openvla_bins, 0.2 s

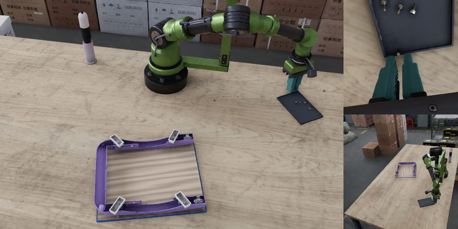R 455 -103 1422, 1 72 70, -92 28 -27, 12. Camera 961, 0 -70 -71

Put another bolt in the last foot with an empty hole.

128 128 128 128 128 128 50
